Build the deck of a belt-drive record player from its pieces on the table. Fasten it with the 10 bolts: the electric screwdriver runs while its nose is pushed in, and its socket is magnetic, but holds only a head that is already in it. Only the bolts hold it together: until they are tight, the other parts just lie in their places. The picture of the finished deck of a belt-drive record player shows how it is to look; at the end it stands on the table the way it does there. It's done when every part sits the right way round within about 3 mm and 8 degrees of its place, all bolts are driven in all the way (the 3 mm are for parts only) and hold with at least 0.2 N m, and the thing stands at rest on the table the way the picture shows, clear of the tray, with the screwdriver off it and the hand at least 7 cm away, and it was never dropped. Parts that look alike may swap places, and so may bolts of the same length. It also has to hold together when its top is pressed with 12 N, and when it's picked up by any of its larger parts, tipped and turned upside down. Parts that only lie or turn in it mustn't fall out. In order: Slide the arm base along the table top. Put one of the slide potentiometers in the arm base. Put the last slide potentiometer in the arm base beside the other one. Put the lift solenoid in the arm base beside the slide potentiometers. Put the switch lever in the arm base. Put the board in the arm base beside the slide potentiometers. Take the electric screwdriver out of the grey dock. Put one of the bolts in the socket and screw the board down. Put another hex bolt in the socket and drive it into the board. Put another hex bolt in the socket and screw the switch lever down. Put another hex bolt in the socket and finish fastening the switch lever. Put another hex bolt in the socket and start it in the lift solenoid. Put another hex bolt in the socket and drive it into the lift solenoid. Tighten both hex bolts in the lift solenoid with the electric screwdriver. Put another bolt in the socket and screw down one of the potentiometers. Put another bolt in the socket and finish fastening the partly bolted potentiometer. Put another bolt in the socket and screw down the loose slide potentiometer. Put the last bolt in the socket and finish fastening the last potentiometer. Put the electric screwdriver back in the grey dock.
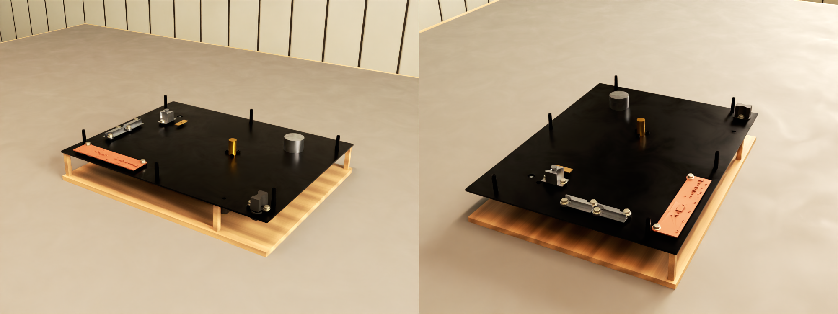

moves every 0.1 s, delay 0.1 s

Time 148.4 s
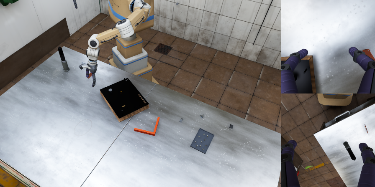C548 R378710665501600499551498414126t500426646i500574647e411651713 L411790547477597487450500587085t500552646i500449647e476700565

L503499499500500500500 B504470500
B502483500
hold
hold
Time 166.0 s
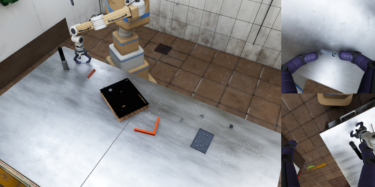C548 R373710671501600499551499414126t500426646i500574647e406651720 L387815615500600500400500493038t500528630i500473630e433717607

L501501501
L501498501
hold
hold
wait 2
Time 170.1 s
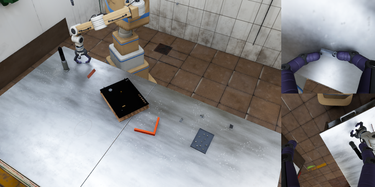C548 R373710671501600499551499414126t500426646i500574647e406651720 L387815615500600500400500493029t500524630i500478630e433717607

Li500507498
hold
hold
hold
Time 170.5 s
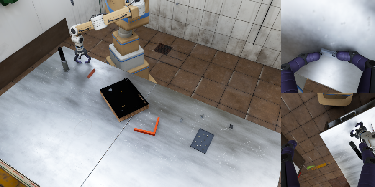C548 R373710671501600499551499414126t500426646i500574647e406651720 L387815615500600500400500493029t500524630i500477631e433717607

hold
hold
hold
hold
hold
hold
hold
hold
hold
hold
hold
hold
hold
Li500508497
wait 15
L502495501
L502487500
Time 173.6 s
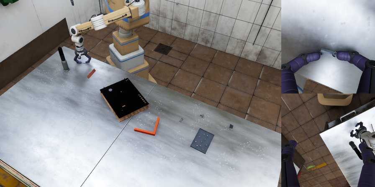C548 R373710671501600499551499414126t500426646i500574647e406651720 L387815615500600500400500493029t500524630i500478631e433717606

L501477501
L501467502
L501461503
L502459501
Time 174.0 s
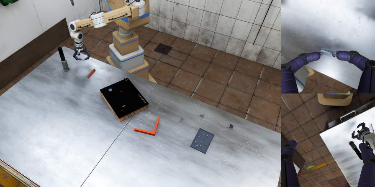C548 R373710671501600499551499414126t500426646i500574647e406651720 L387802615500600500400500493029t500524630i500478631e435708603

L502465500
L501475500
L501485501
L501492501
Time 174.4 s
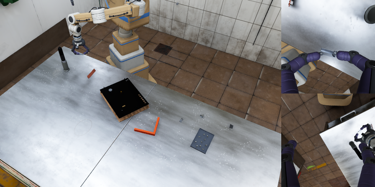C548 R373710671501600499551499414126t500426646i500574647e406651720 L387791615500600500400500493029t500524630i500478631e436701602

hold
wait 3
Li500508496
hold
hold
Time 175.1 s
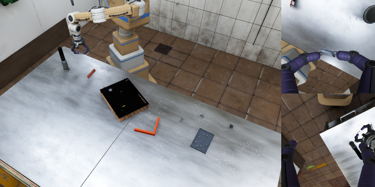C548 R373710671501600499551499414126t500426646i500574647e406651720 L387791615500600500400500493029t500524630i500478631e436701602

B503504503
Lt500495498 B510513512
B520524522
B528533531
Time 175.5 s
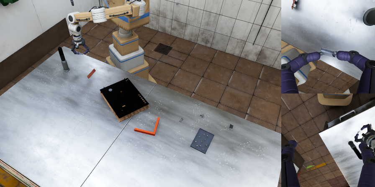C548 R373710666501600498553498415126t500426646i500574647e404651711 L388791610500600500400500490029t500524630i500478630e438701594

B531539536
B532540536
B529536532
B522527525
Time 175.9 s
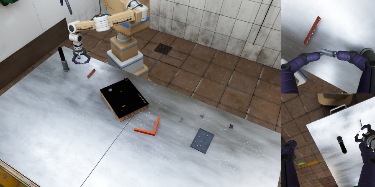C548 R375711633501600499561499421126t500426646i500574647e401651684 L395791580500600501402500480029t500524630i500478630e447701571

B513516515
hold
hold
hold
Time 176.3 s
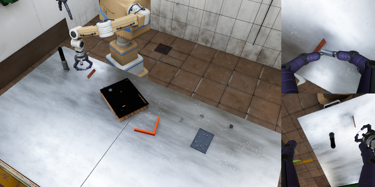C548 R376710624501600499565499424126t500426646i500574647e400651678 L399791571500600500403500477029t500524630i500478630e449701566

hold
hold
hold
hold
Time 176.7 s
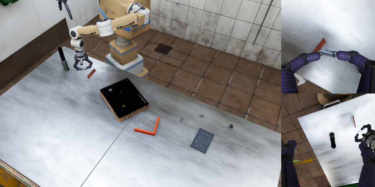C548 R376710623501600499564499424126t500426646i500574647e401651677 L399791570500600500403500477029t500524630i500478630e449701566

hold
hold
hold
hold
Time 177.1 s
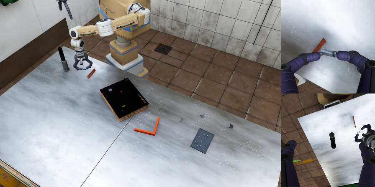C548 R376710624501600499564499424126t500426646i500574647e401651677 L399791571500600500403500477029t500524630i500478630e449701566

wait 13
L503498499
L510498494500498500500
L518498488500496500500
L527498480500495500500
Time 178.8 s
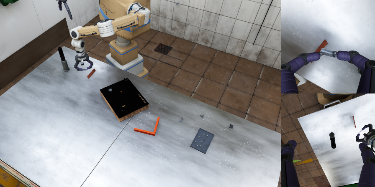C548 R376710624501600499564499424126t500426646i500574647e401651677 L402791568500600500403500474029t500524630i500478630e452701562

L534498474500494500500
L536498471500493500500
L537499470500492500500i500507497
L538500469500492499500
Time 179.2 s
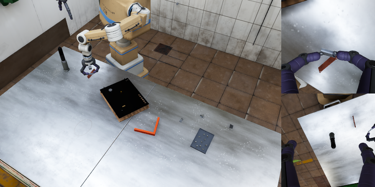C548 R376710624501600499564499424126t500426646i500574647e401651677 L417791555500600500407500464029t500524630i500478630e467700550

L538500469500492499500
L538499470500492499500
L537499471500493500500
L537498470500493500500
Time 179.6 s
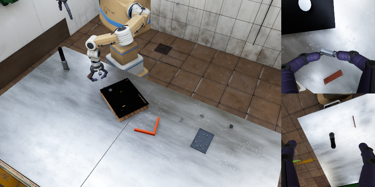C548 R376710624501600499564499424126t500426646i500574647e401651677 L433791541500600501411500454029t500524630i500478630e482701543

L537498470499492499500
L538498470499492499500e529498495
Re500502497 L537498471500492499500
L538498471500492499500
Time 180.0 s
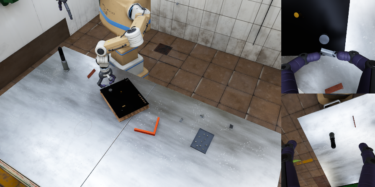C548 R377711624501600499564499424126t500426646i500574647e401652677 L448791528501600501417501444029t500524630i500478630e496700540

L537498470499492500500
L538500469499492500500
L536497468499492500500
L537497468500492499500
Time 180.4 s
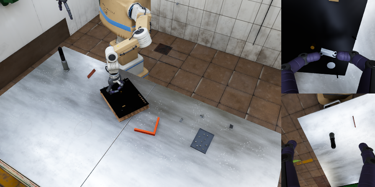C548 R376710624501600499564499423126t500426646i500574647e400651677 L462791515500600500423500436029t500524630i500478630e504700539

L538498469499493499500
L538498470499493500500
L538499472499492500500
L534503475499493499500
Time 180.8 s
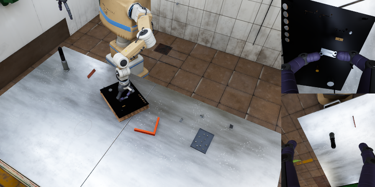C548 R376710624501600499564499424126t500426646i500574647e400651677 L480791499500600501432501426029t500524630i500478630e511702539

L528508479499494499500
L518516485499496500500
L511521491499497500500
L505519497
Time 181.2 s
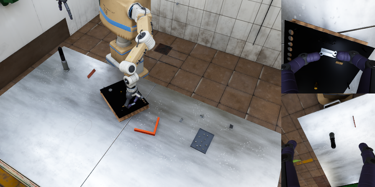C548 R376710624501600499564499424126t500426646i500574647e400651677 L488798491500600501437501422029t500524630i500478630e508707539

L503513501
L501505502
L500500502
hold
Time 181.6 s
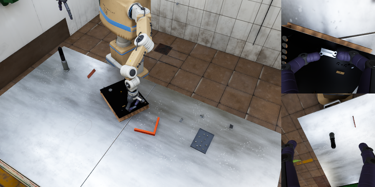C548 R376710624501600499564499424126t500426646i500574647e400651677 L489802491501600500438500422029t500524630i500478630e507710539

hold
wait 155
L500500503
L498502504498500501500
L498502503
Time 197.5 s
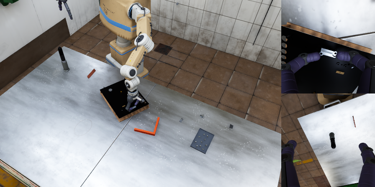C548 R376710624501600499564499424126t500426646i500574647e400651677 L489803491500600500438500422029t500524630i500478630e508710539

hold
L500498502
hold
hold
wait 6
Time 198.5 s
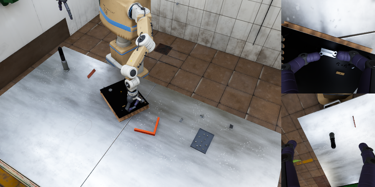C548 R376710624501600499564499424126t500426646i500574647e400651677 L488803491500600498438499422029t500524630i500478630e509710539

hold
hold
hold
hold
hold
L501498502
hold
hold
L500498502
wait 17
L500499502
L500500502
hold
L500498503
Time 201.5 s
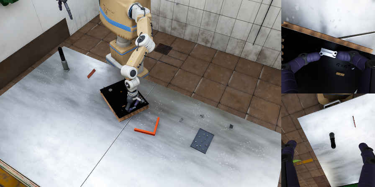C548 R376710624501600499564499424126t500426646i500574647e400651677 L488804491500600498438499422029t500524630i500478630e509710539

hold
hold
hold
L501499502i500507498
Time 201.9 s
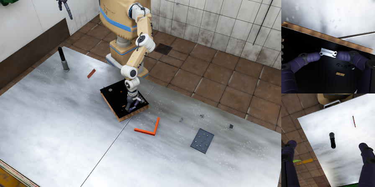C548 R376710624501600499564499424126t500426646i500574647e400651677 L488804491500600498438499422029t500524630i500478630e509710539

hold
hold
L500498502i500507497
hold
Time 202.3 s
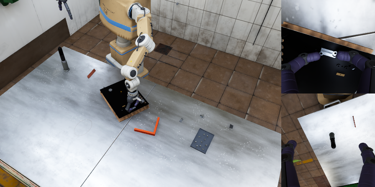C548 R376710624501600499564499424126t500426646i500574647e400651677 L488804491500600498438499422029t500524630i500478631e509710539

L500498503
hold
hold
L500499502
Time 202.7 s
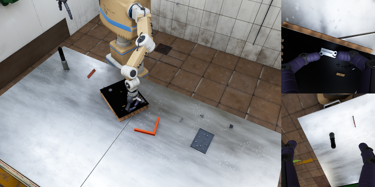C548 R376710624501600499564499424126t500426646i500574647e400651677 L488804491500600498438499422029t500524630i500478631e509710539

hold
hold
hold
hold
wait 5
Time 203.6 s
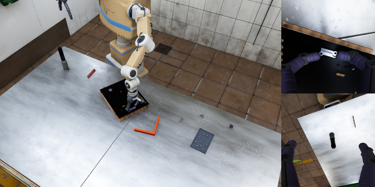C548 R376710624501600499564499424126t500426646i500574647e400651677 L488804491500600499438499422029t500524630i500478631e508711539

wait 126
Lt500496498i500505498
Lt500499500i500502500
Lt500501500i500499500
Lt500502500i500498500
Lt500502500
hold
Li500499500
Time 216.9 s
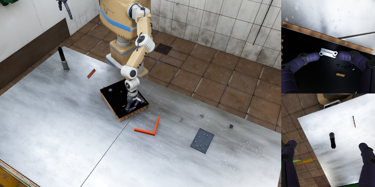C548 R376710624501600499564499424126t500426646i500574647e400651677 L488805491500600498438499422033t500526630i500476631e508711539

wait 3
L500496502i500499500
L500491503
L500485503t500503500i500496500
L500483502i500497500
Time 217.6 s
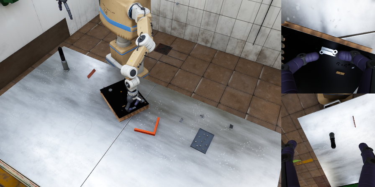C548 R376710624501600499564499424126t500426646i500574647e400651677 L488802491500600498438498422035t500526630i500474631e510709539

L501484502
L501490502
hold
hold
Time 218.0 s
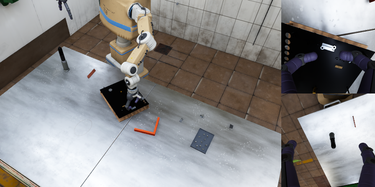C548 R376710624501600499564499424126t500426646i500574647e400651677 L488798491500600498438499422040t500529630i500472631e510707539

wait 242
L500497502
L500491502
L500484502
L501481502
